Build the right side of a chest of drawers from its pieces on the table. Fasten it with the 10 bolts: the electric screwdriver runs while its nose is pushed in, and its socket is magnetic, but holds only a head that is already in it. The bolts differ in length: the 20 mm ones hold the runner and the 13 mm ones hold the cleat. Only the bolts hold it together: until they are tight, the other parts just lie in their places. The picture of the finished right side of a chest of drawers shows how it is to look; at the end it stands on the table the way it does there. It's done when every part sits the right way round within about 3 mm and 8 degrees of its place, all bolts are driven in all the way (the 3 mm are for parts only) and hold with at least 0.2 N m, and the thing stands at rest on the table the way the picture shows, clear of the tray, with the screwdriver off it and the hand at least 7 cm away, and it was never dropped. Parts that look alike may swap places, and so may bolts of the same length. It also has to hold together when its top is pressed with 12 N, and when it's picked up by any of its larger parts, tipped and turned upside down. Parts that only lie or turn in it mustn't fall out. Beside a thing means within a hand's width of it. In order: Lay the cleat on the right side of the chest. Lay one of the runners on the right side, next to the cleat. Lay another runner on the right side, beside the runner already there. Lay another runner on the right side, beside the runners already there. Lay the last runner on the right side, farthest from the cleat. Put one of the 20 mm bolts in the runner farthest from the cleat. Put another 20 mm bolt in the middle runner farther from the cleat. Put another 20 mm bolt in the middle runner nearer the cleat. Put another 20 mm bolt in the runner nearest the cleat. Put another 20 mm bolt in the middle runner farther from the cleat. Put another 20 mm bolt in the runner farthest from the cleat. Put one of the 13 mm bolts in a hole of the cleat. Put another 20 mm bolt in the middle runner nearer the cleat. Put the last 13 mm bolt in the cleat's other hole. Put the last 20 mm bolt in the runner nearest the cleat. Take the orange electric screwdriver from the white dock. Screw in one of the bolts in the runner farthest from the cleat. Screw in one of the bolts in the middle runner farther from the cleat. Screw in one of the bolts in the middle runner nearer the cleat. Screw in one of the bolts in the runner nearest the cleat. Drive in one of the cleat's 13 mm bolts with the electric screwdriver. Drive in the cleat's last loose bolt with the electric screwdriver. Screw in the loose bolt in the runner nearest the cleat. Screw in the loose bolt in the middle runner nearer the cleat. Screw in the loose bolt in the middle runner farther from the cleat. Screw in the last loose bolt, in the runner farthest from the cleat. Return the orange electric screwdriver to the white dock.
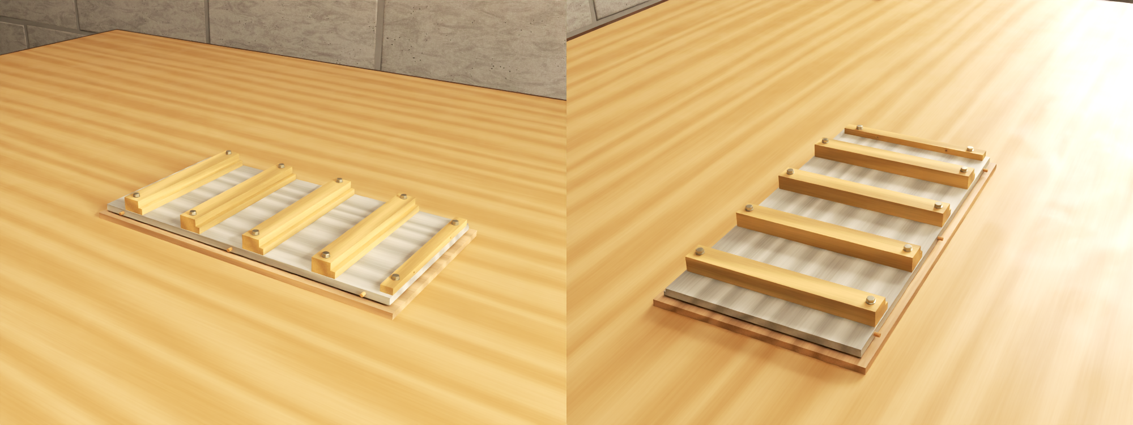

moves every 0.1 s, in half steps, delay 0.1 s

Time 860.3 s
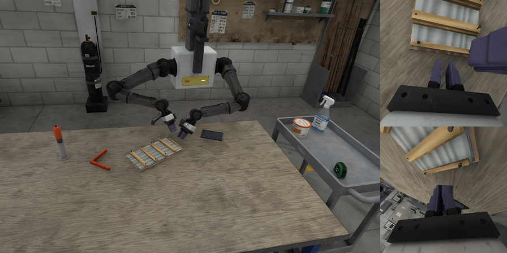C532 R488724581544584469468547582009e390675617 L499735578449577461434494575014e599684620

hold
hold
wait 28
L503500499
L511498497
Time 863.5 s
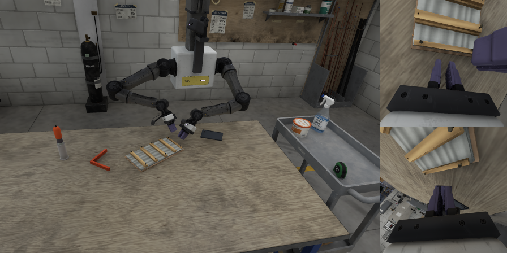C532 R488724581544584469468547582009e390675617 L499735578449577461434494575014e599683620

L524494491
L542490485
L558486481503496502500
L571486480507488504500
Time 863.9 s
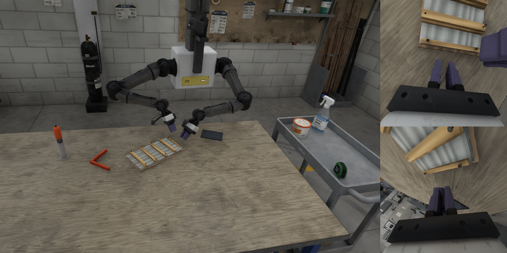C532 R488724581544584469468547582009e390675617 L506733576449577461434494575014e606680621

R500500500 L574486482512478507500
L571488487522462511500
L566490491530450516500
L562492493535440519500
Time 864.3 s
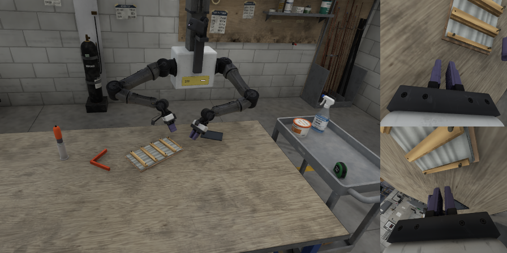C532 R488724581544584469468547582009e390675617 L521730572452578460421481558014e617680626

L560494497537434520500
L559494498537432520500
L559492496534432521500
L559492496533430520500
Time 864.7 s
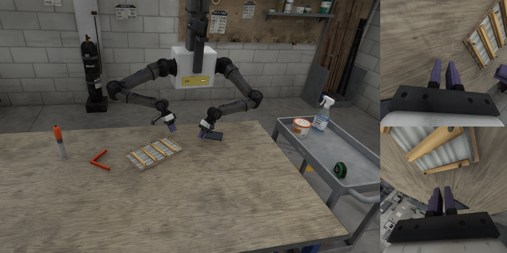C532 R488724581544584469468547582009e390675617 L534729571459582461409459507014e624684632

L559492498533430520500
L558494500531430521500
L557492502531430521500
L559492503530428520500
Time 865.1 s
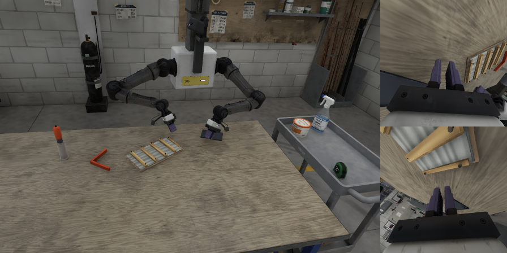C532 R488724581544584469468547582009e390675617 L547727571466586462427450452014e629686637

L556492504528428519500
L555494505525428520500
L555492505525428520500
L556492508525428520500
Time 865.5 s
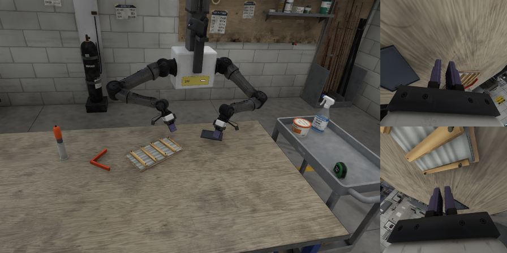C532 R488724581544584469468547582009e390675617 L559725572473589463471456415014e634689643

L558492509524426519500
L557492511522426518500
L554492514522426518500
L552492515522426518500
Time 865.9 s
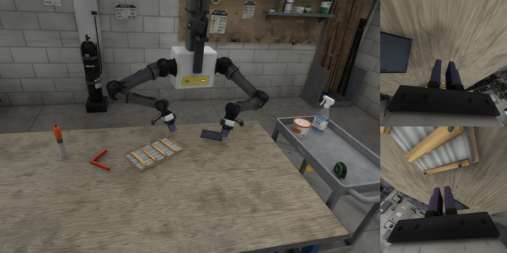C532 R488724581544584469468547582009e390675617 L571724574479592466526472408014e638691648

L553492516522426518500
L552492518520426517500
L553494520518424516500
L552494522517424515500
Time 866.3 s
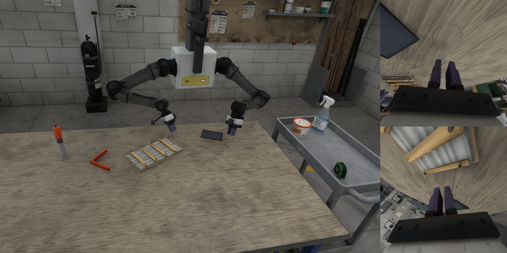C532 R488724581544584469468547582009e390675617 L583722578484594471574491433014e642692654

L551492524518424513500
L549492523518424513500
L549490523515424514500
L549490527513422513500
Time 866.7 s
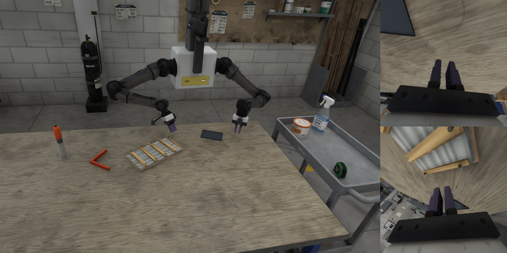C532 R488724581544584469468547582009e390675617 L594720583490596475598506483014e646693660

L549492532513422513500
L549492532514422511500
L549492532514420511500
L548490533513418510500e518496532
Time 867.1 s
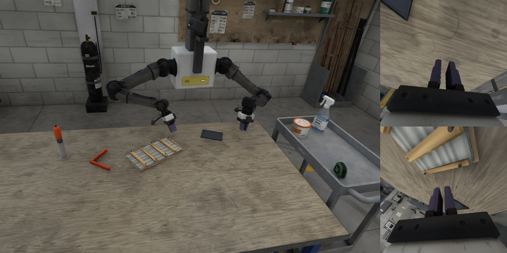C532 R488724581544584469468547582009e390675617 L604718590494598481591514540014e649694666

L548492536511420509500
L548492536512420507500
L546492540512420507500
L546490540510420506500e524482538
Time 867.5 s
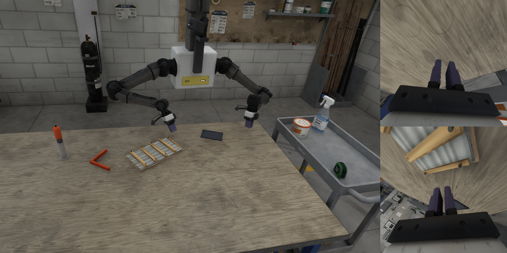C532 R488724581544584469468547582009e390675617 L614716597497599487551513585014e652693674

L548492541510420506500e530470539
L550490542509418505500
L547490542510418503500
L544490543510420503500
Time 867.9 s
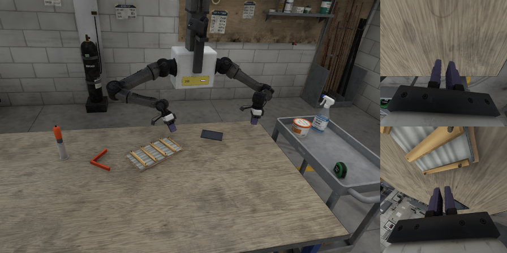C532 R488724581544584469468547582009e390675617 L624714606499600492494508599014e658689682

L542492542508422502500
L540494538507430500500
L534494532506442501500
L522496522506458501500
